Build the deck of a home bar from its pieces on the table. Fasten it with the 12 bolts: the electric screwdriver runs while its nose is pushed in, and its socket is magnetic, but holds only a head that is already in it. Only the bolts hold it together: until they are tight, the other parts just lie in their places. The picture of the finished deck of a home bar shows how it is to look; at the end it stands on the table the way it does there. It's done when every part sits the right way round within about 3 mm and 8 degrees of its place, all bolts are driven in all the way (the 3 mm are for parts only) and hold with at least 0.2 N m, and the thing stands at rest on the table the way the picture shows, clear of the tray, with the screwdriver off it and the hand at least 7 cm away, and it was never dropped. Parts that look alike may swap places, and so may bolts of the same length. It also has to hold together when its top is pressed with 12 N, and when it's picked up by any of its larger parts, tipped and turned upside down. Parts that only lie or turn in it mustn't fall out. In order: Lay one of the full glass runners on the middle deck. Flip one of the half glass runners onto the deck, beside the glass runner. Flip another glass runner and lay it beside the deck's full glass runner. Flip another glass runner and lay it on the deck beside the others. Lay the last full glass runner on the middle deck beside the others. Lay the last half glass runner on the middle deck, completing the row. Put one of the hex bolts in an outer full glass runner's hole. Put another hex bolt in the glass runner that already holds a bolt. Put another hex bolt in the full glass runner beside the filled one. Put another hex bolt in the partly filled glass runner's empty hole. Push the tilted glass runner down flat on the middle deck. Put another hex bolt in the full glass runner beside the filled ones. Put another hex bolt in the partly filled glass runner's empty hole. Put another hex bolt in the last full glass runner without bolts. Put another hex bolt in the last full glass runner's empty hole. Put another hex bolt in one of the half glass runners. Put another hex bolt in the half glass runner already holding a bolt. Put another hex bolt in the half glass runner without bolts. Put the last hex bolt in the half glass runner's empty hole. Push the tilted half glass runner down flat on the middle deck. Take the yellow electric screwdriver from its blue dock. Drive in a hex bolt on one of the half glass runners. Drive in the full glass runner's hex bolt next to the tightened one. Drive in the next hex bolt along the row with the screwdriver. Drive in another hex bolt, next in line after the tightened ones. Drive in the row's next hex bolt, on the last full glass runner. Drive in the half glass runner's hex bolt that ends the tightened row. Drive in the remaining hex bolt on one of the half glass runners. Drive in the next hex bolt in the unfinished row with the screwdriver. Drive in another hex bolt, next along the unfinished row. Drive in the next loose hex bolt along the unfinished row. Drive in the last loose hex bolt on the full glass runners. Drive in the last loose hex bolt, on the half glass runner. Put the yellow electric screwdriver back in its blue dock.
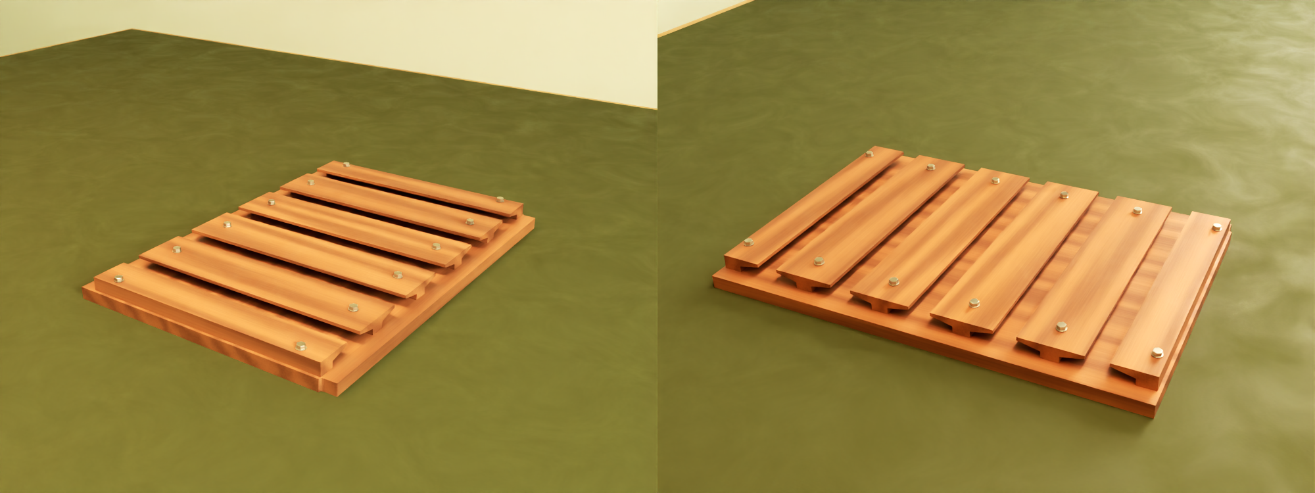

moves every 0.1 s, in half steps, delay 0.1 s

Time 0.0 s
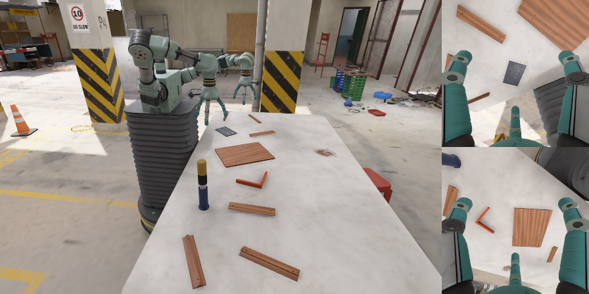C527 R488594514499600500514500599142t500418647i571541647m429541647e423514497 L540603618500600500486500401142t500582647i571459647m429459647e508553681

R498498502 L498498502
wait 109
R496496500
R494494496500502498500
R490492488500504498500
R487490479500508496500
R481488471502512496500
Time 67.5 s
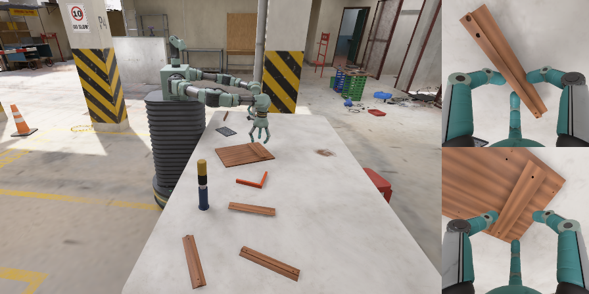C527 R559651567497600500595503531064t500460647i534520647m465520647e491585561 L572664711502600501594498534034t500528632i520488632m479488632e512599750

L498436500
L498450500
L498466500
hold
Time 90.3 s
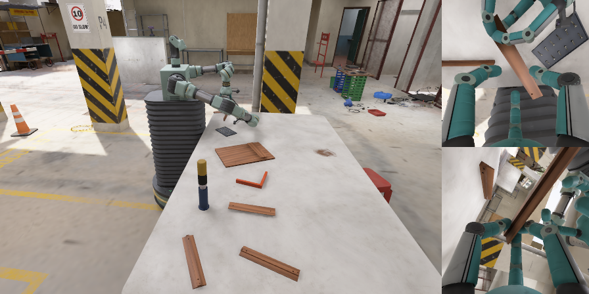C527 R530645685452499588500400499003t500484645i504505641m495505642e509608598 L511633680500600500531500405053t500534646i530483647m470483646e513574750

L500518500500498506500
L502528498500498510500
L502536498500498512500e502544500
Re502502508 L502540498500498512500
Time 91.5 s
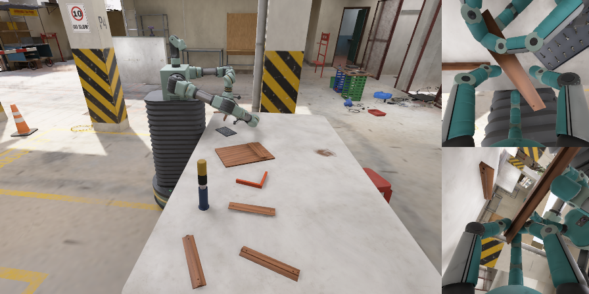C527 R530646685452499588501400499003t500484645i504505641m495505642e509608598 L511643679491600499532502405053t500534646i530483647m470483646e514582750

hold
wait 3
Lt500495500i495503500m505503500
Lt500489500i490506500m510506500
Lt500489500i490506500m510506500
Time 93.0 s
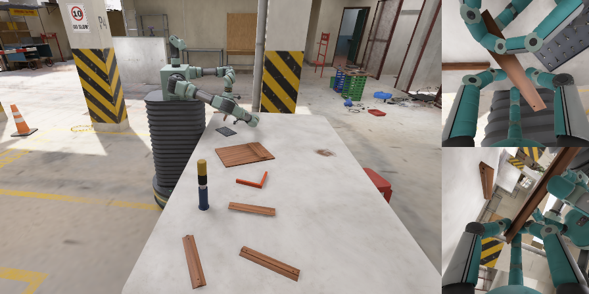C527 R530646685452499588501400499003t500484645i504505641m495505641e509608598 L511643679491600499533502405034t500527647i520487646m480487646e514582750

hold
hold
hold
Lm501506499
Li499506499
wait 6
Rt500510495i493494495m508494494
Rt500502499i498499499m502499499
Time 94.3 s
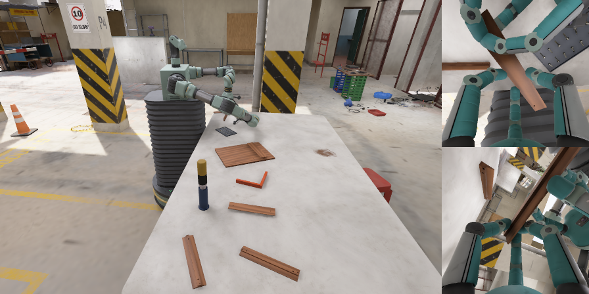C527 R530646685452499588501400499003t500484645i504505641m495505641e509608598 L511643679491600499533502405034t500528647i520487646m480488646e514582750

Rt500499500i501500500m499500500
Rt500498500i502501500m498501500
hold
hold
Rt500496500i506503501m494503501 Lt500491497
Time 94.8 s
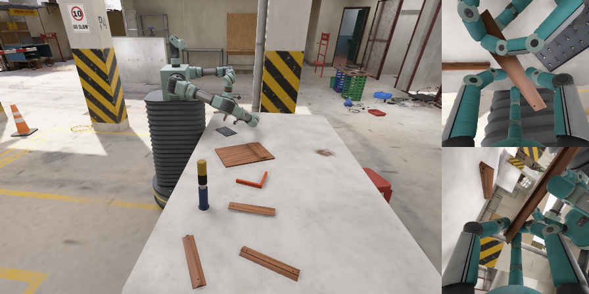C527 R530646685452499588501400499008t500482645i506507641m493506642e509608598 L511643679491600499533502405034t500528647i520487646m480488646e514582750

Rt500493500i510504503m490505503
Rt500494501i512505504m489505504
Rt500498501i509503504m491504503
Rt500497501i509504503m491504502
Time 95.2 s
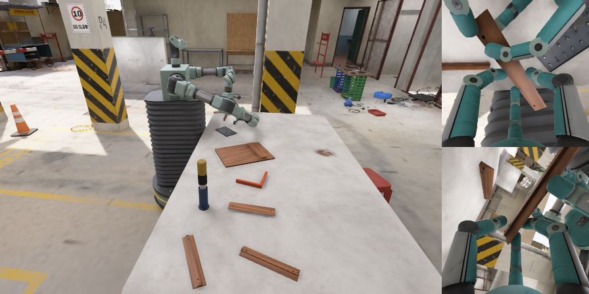C527 R530646685452499588501400499026t500475646i516511644m484511645e509608598 L511643679491600499533502405034t500528647i520487646m480488646e514582750

hold
Rt500497500
hold
hold
Ri501500500
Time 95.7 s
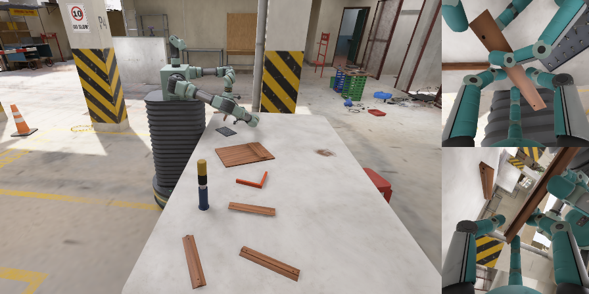C527 R530646685452499588501400499039t500472646i524514647m476514646e509608598 L511643679491600499533502405034t500528647i520487646m480488646e514582750

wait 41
R498496498
R500496492
R505496484
R511494474
R518490457
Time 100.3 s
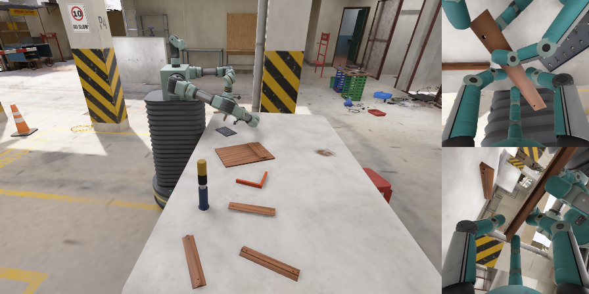C527 R530645683452499588501400499039t500472646i524514647m476514646e509608598 L511643679491600499533502405034t500528647i520487646m480488646e514582750

R526486441
R535480421
R542476408498500498500
R540472395494500496500
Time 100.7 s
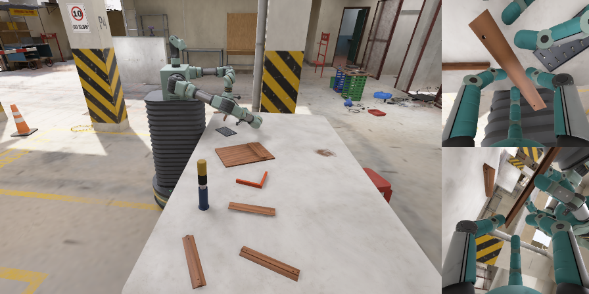C527 R535644674452499588501400499039t500472646i524514647m476514646e509607596 L511643679491600499533502405034t500528647i520487646m480488646e514582750

R532470389486500493500
R518468385476500487500
R504468386463500481500
R486466385449500472500e473386409
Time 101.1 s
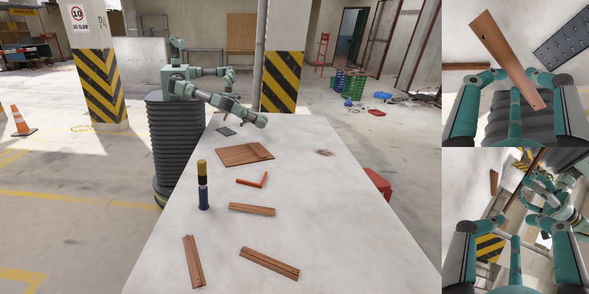C527 R540640657453507588497400507039t500472646i524514647m476514646e508603591 L511643679491600499533502405034t500528647i520487646m480488646e514582750

R472468389435500466500
R460466390427500459500
R452468392424500457500e430364403
R452470392424498457500e419382411
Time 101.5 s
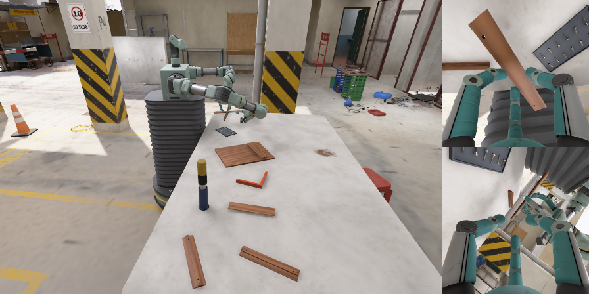C527 R537637640457543579480410538039t500472646i524514647m476514646e502584575 L511643679491600499533502405034t500528647i520487646m480488646e514582750

R452472394424498457500e415406421
R454470394424498457500e415424429
R454472396422500457500
R452472396422500457500e420448447
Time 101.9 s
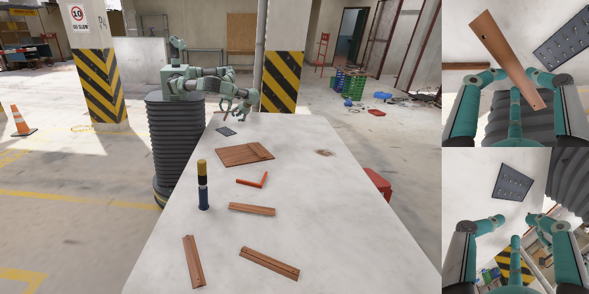C527 R530634623470578554462438569039t500472646i524514647m476514646e489567561 L511643679491600499533502405034t500528647i520487646m480488646e514582750

R454474398424500457500e426460455
R458476406429500461500e437480462
R465480419437500466500
R474484437451500474500
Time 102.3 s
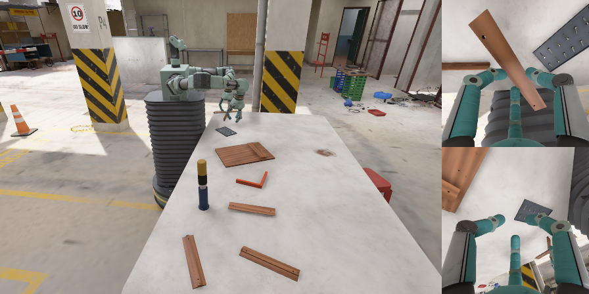C527 R523631604492598516453482586039t500472646i524514647m476514646e474560552 L511643679491600499533502405034t500528647i520487646m480488646e514582750

R482490455465500483500
R489492476478500489500
hold
hold
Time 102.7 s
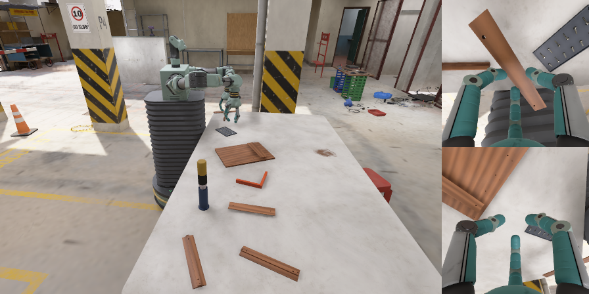C527 R521630598500600501452499588039t500472646i524514647m476514646e471558550 L511643679491600499533502405034t500528647i520487646m480488646e514582750

hold
R496498502
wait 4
B500499499
B499493496
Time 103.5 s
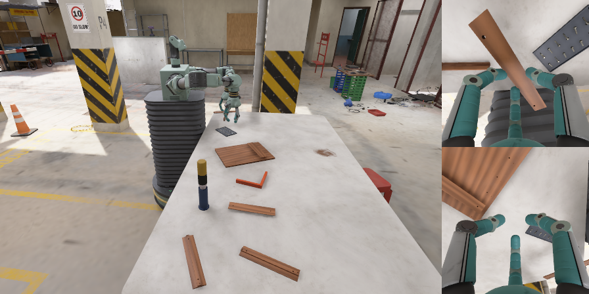C527 R521630598500600500452500588039t500472646i524514647m476514646e471558550 L511643679491600499532502405034t500528647i520487646m480488646e514582750

B498482490
B497470483
R496500490 B496459477
B495450472
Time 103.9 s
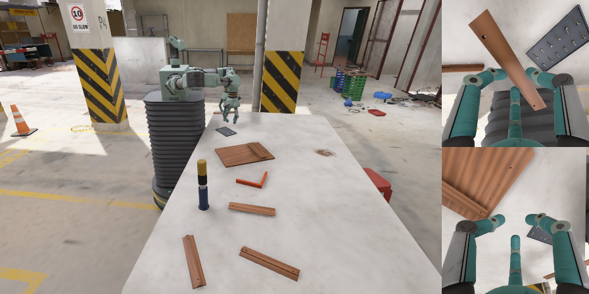C527 R518630591500600499454501589039t500472646i524514647m476514646e467558543 L511643672491600499530501405034t500528647i520487646m480488646e515582741

B494444468
B493440465
B493437464
B493437465
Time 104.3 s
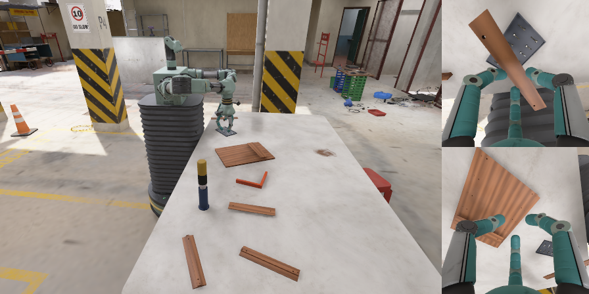C527 R508630559500600500462500593039t500472646i524514647m476514646e453558517 L508643640491600500522502402034t500528647i520487646m480488646e518582710

B493440466
B494445468
B495451472
B496460478
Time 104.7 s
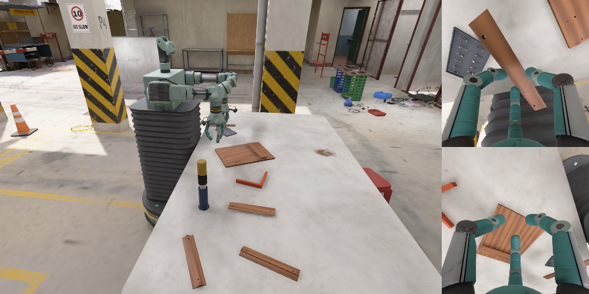C527 R493630525500600500471500596039t500472646i524514647m476514646e434558489 L501643607491600501512503401034t500528647i520487646m480488646e518582676

B497471484
B498483490
B499492495
B501491495
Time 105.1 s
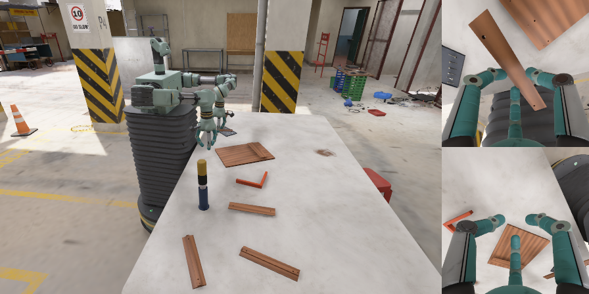C527 R484630509500600500476500597039t500472646i524514647m476514646e424558476 L496643590492600502507503400034t500528647i520487646m480488646e516582659

B504482490
B505470483
B506459477
B508450472
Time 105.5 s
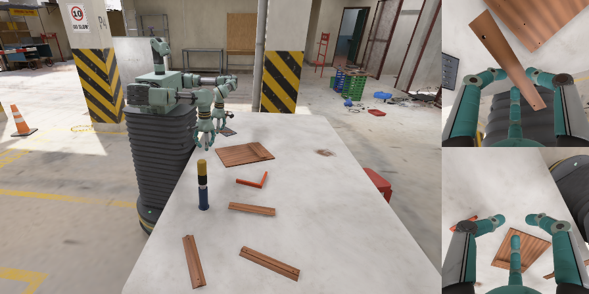C527 R482629502500600499479501598039t500472646i524514647m476514646e420558469 L495643583491600501505501400034t500528647i520487646m480488646e517582648

B509443468
B509440465
B509438464
B509438465
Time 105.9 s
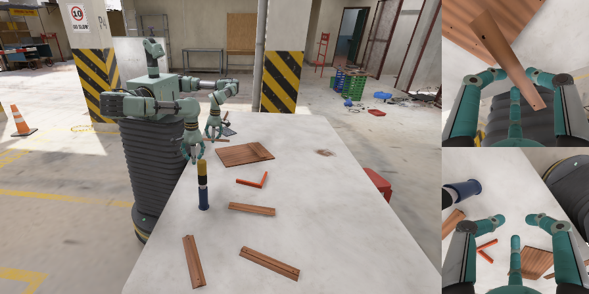C527 R469630472500600500487500599039t500472646i524514647m476514646e404558445 L489643551492600503496502400034t500528647i520487646m480488646e517582616

B508440466
B508445469
B507452472
B506461478
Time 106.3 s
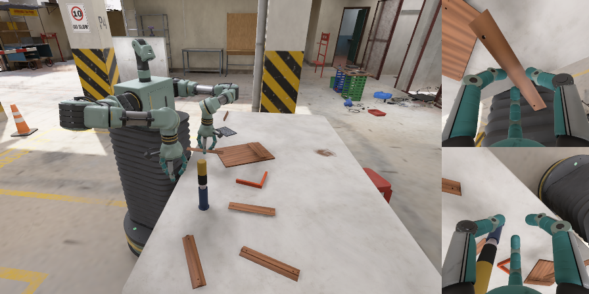C527 R452631441500600500497500600039t500472646i524514647m476514646e385558422 L480643518492600504486503401034t500528647i520487646m480488646e514582581

B504471484
B503483491
hold
hold
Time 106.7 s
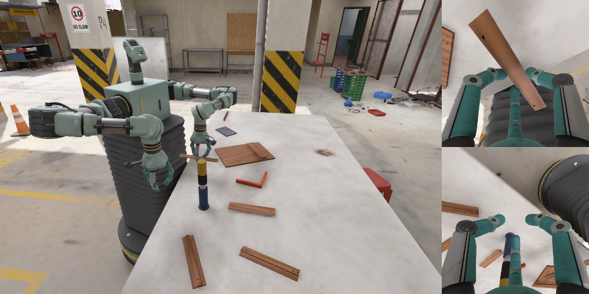C527 R442630427500600500502500600039t500472646i524514647m476514646e375558410 L474643502492600504481503402034t500528647i520487646m480488646e511582563

hold
hold
hold
hold
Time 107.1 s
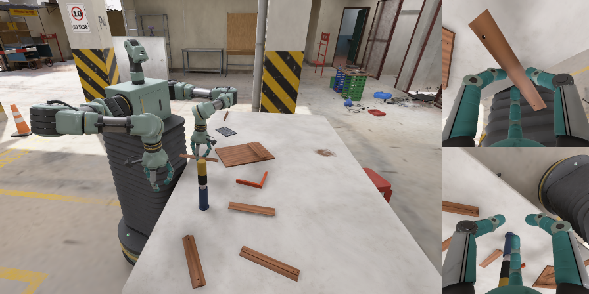C527 R442630428500600500502500600039t500472646i524514647m476514646e375558410 L474643503492600503481502402034t500528647i520487646m480488646e511582563

hold
hold
hold
hold
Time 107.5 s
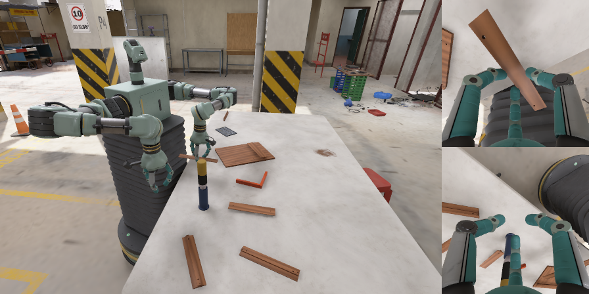C527 R442630427500600500502500600039t500472646i524514647m476514646e375558410 L474643502492600504481502402034t500528647i520487646m480488646e511582562

hold
hold
hold
hold
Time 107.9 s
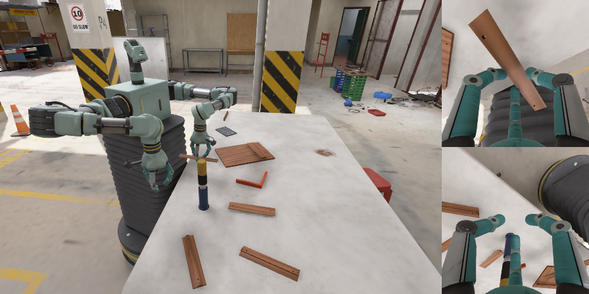C527 R442630427500600500502500600039t500472646i524514647m476514646e375558410 L474643502492600504481502402034t500528647i520487646m480488646e511582562

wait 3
L502498504
L504500506500502500500
L512500510500504500500
L515500515500506500500
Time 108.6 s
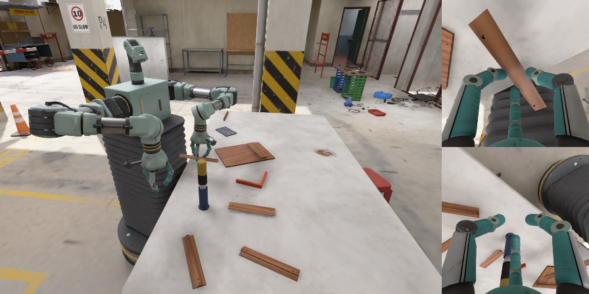C527 R442630427500600500502500600039t500472646i524514647m476514646e375558410 L474643502492600504481502402034t500528647i520487646m480488646e511582563

L523500519500508500500
L531500523498510500500
L541500530498512498500
L547502536498514498500
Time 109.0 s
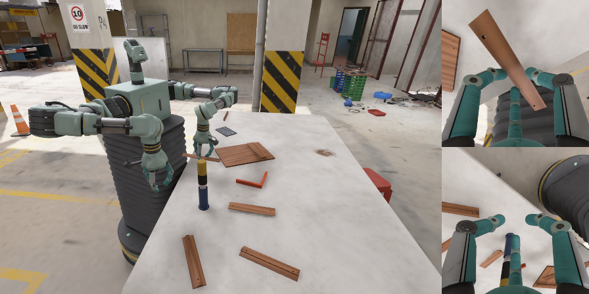C527 R442630427500600500502500600039t500472646i524514647m476514646e375558410 L478643505492600504477502403034t500528647i520487646m480488646e512582565

L554502542500516498500
L560504544500518500500
L568504549500520500500
L576504553500522498500
